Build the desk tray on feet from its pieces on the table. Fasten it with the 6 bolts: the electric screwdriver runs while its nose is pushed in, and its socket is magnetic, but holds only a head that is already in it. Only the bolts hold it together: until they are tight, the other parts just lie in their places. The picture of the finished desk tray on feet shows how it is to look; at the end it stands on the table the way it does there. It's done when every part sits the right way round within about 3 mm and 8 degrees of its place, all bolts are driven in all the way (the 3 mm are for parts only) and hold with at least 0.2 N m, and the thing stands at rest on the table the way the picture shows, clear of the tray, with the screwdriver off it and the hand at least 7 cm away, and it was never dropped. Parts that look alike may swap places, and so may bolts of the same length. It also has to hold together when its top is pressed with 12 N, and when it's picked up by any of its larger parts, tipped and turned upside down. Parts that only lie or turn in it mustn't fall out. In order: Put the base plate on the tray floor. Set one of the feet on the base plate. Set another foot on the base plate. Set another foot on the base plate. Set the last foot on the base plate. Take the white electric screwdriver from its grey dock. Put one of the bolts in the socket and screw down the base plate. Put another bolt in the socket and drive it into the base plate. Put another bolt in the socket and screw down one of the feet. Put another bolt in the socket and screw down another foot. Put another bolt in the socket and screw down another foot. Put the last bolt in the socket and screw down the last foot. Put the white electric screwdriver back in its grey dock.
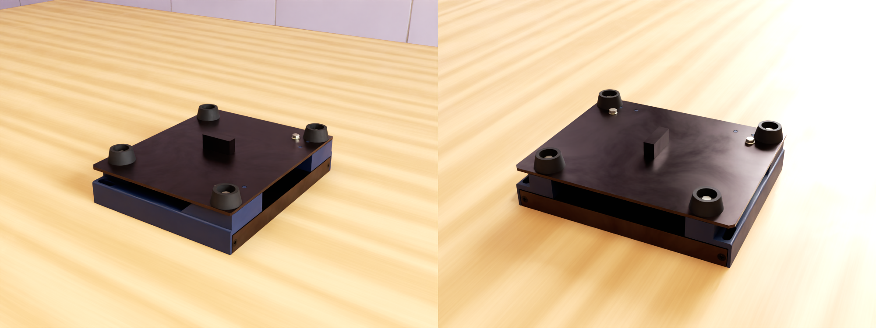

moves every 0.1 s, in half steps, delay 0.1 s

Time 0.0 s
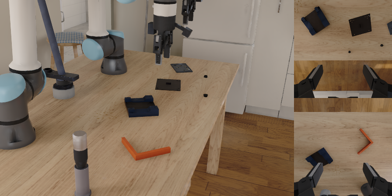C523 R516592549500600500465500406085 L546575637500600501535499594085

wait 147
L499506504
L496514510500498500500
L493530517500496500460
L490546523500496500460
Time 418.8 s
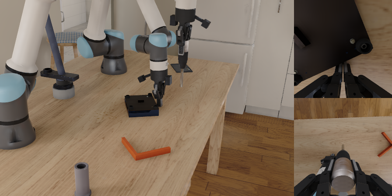C523 R537591582500600500462500408037 L518660610506600495534503594002

L516500503
L511500502
L507502501
L504502501
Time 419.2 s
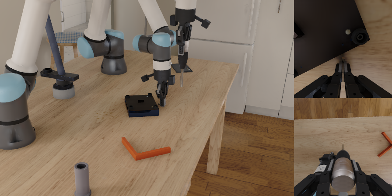C523 R537591582500600500462500408037 L522660611506600495534503594002

hold
hold
hold
hold
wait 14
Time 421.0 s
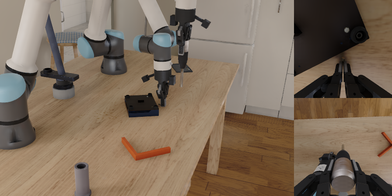C523 R537591582500600500462500408037 L522661611506600495534503594002

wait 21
L500500500500500500514
L500500500500500500504
hold
L500500500
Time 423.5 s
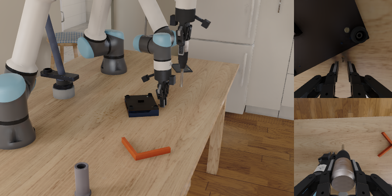C523 R537591582500600500462500408037 L522660611506600495534503594009

hold
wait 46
L496500502
L492498503
L492498503
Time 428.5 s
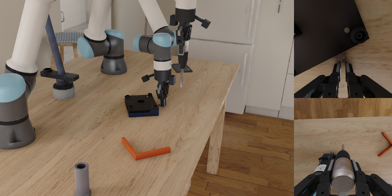C523 R537591582500600500462500408037 L522660611506600495534503594010

L496504502
L500510500
L500500500
hold
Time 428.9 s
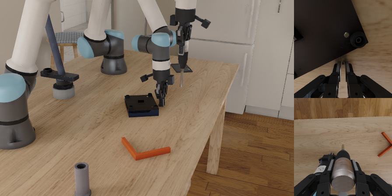C523 R537591582500600500462500408037 L521660612506600495534503594010

hold
hold
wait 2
L500500500500500500490
hold
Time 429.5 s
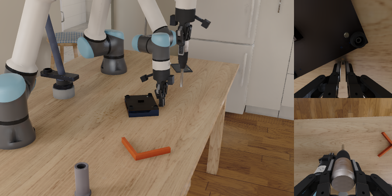C523 R537591582500600500462500408037 L521660612506600495534503594010

hold
hold
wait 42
L500498500
L500492500
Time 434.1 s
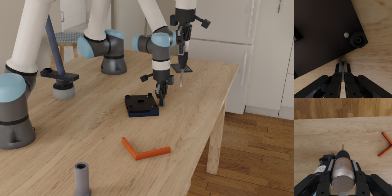C523 R537591582500600500462500408037 L521660612506600495534503594002

L499484502500500503500
L502478504502498507500
L506472508504496514500
L508474515506492527500
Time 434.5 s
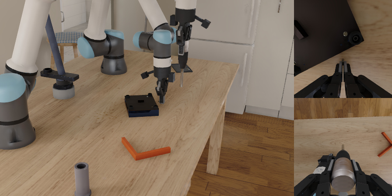C523 R537591582500600500462500408037 L521657612502600496533503594002

L508476521508488536500
R500498503 L510482525507486543500
R498498509 L512486529505482549500
R496500526500498500500 L515488532503478551500
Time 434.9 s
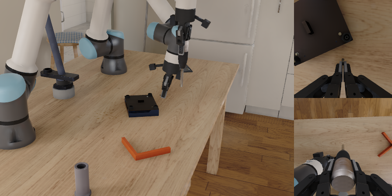C523 R537591583500600500462500408037 L523652617475597499522506597002

R496500541500496500500 L516486530501476551500
R497502561500494500500 L516486530498474551500
R495500578500492500500 L515488529498472551500
R493502584500490500500 L514488526496470550500
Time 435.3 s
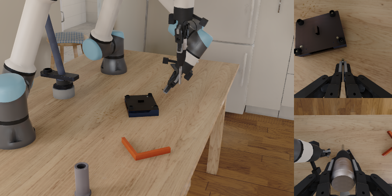C523 R536592594500600499465500406037 L526649624443582491500511599002

R492502588500490500500 L516488524495468549500
R491502593502492501500 L516488527493466547500
R492502594502492501500 L516488527492464546500
R492506588500490500500 L517486529490462545500
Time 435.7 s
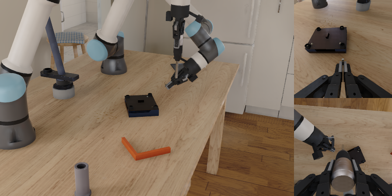C523 R534593614500600500472499404037 L529646629423557471472510595002

R491510580501492498500 L517486526492462543500
R493512566501494498500 L516486524493464539500
R496514547502494501500 L514490520494468532500
R498514527 L512494516494476522500
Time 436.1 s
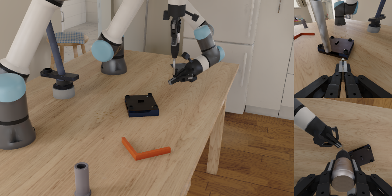C523 R533595630500600499478499403037 L532643635421531447445503583002

R498512511 L508496509495484514500
R500504503 L503498505
hold
hold
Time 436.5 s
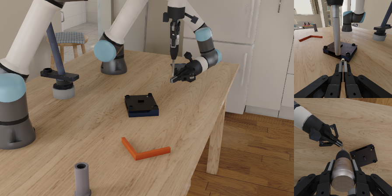C523 R532598633500600500479500402037 L533642636425523438437500577002

R500498500
L500500500
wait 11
R499500504
R495506512
R492510515
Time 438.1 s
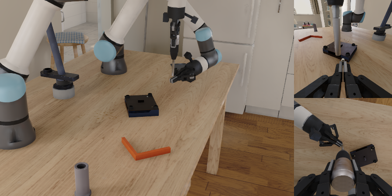C523 R532598633500600500478500402037 L533642637424523439437500578002

R495510512
R498506506
hold
hold
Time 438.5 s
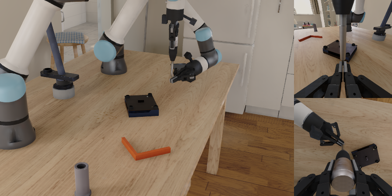C523 R531600635500600500478500402037 L533642637424523439437500578002

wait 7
R500500500
R500502500
R500502500
R500502500
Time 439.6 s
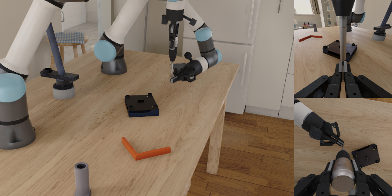C523 R531601635499600500478500402037 L533642637424523439437500578002

R500502500 L500498500
hold
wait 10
R500500500498514499500
R500500500498548499500
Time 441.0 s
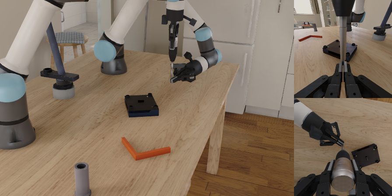C523 R531601635499600500477500403037 L533642637425523439437500578002

R500500500500576500500
R501500498500584500500
R500500500500570500500
R500502500
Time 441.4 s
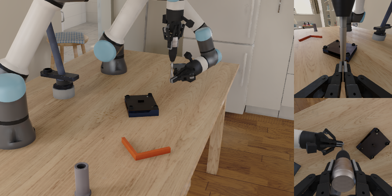C523 R531601635499600500430500429037 L533642636425523439437500578002

R500502500498502499500
R500502500498492499500
R500502500500492500500
R500500500
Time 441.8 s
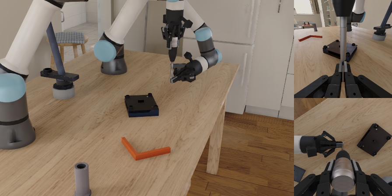C523 R531601635500600500427500432037 L533642636425523439437500577002

hold
R500500500
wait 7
R500496500
R500494500
hold
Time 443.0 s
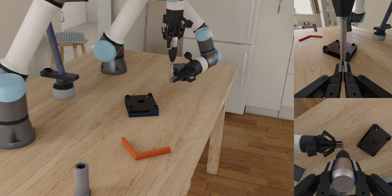C523 R531601635500600500427500431037 L533642636425523439437500578002

hold
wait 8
R502500501
R502502501500480500500
R500500500500444500500
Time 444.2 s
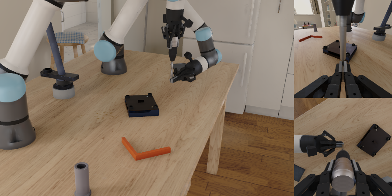C523 R531600635500600500427500431037 L533642637424523439437500578002

R498500499500422500500
R500500500498416499500
R500500500498436499500
hold
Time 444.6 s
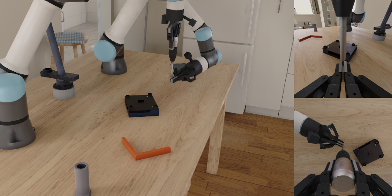C523 R531601635500600500471499404037 L533642637425523439437500578002

R501500498501500498500
R500500500501510498500
R500500500500508500500
hold
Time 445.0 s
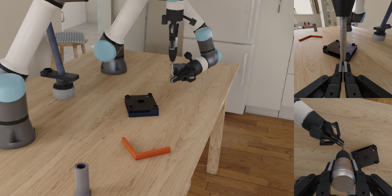C523 R531601635500600500480500402037 L533642637425523439437500578002

R500498500
hold
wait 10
R502496501
hold
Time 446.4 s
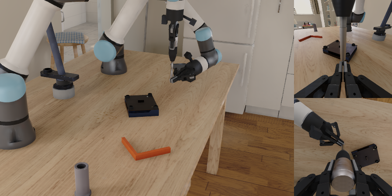C523 R531601635500600499479499402037 L533642637424523439437500578002

R500498500
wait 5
R500496500
hold
hold
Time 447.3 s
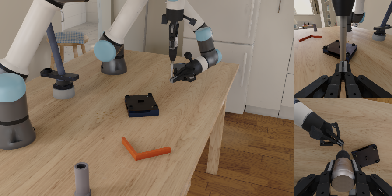C523 R531600635500600500479500402037 L533642637424523439437500578002

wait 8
R500500500
R500502500500486500500
R500500500500452500500
R500500500500426500500
R500500500501416498500
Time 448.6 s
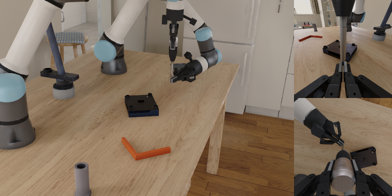C523 R531601635500600499495499400037 L533642637424523439437500578002

R500500500501430498500
R500500500500466500500
R500500500500496500500
R500500500500508500500
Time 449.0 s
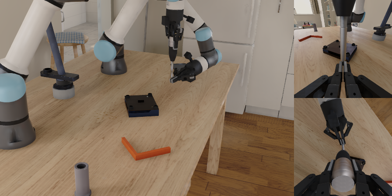C523 R531601635500600499541500409037 L533642637425523439437500578002

R500500500500508500500
hold
hold
hold
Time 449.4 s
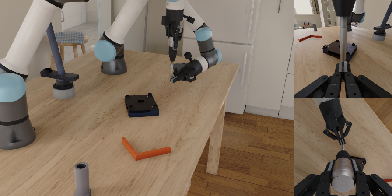C523 R531601635500600499537500407037 L533642637425523439437500578002

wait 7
R500498500500502500500
R500498500500526500500
R500500500500562500500
R500500500501582498500
R500498500501584498500
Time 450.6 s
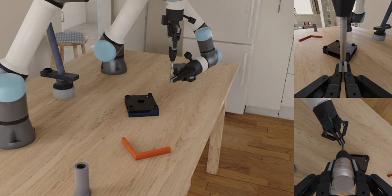C523 R531601635499600499515499401037 L533642637424523439437500578002

R502500501500556500500
R502500501500518500500
R500500500500496500500
R500500500501492498500
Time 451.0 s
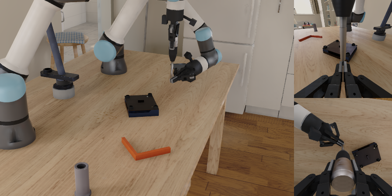C523 R531601635499600500475499403037 L533642637424523439437500578001

hold
R500498500
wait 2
R500498500500498500500
hold
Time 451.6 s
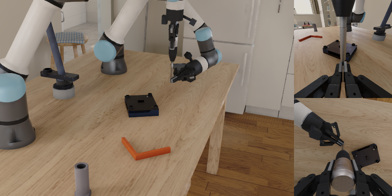C523 R531601635500600500478500402037 L533642637424523439437500578002

hold
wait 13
R502496501
hold
R500496500
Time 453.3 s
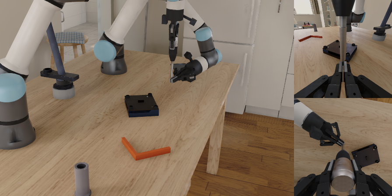C523 R531600635500600500479500402037 L533642637424523439437500578002

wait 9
R500496500
hold
hold
hold
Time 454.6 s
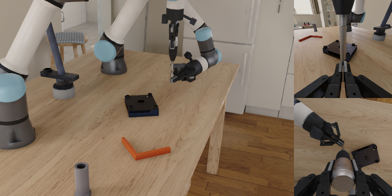C523 R531600635500600500479500402037 L533642637424523439437500578002

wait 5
R500492500
R500488500
R500490500
hold
hold
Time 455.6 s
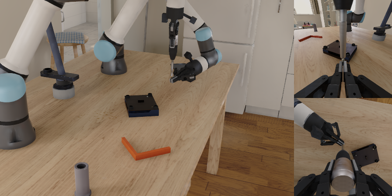C523 R531599635500600500479500402037 L533642637424523439437500578002

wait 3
R500496500
R501494496
R504494493
R504494490
R504494490 L500502500
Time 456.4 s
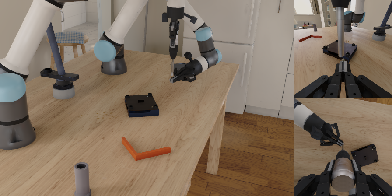C523 R532598634500600500479500402037 L533642637424523439437500578002

R504492490
R502494494498502499500
hold
hold
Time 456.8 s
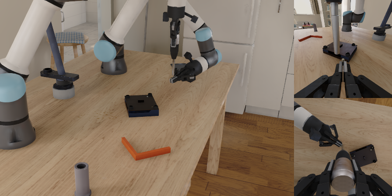C523 R532597633500600499478499402037 L533642637424523439437500578002

hold
R500498500
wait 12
L498500499499500502500
L498502499496500507500
R501498498502498501500 L496504499494500510500
L497504497491500511500
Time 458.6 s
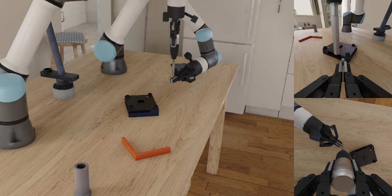C523 R532597633500600499478499402037 L533642636424520438437499578002

R501500498 L497504497491500511500
L497504497491500511500
R502498501 L497502497493498508500
hold
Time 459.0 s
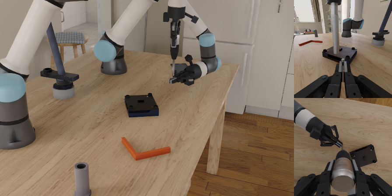C523 R533597632500600500479500402037 L532643636423510437437499578002

hold
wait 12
R496500502
R489508509
R487514512
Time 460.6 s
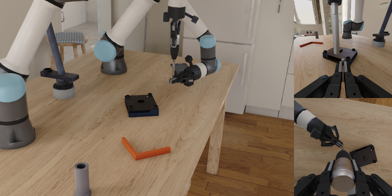C523 R532598633500600500479500402037 L532643636423508436436499577002

R491516508
R495510503
hold
hold
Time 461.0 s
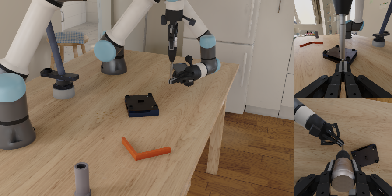C523 R530601634500600500479500402037 L532643636423508436436499577002

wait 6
R499500502
R500500503
R500500503
R500500500
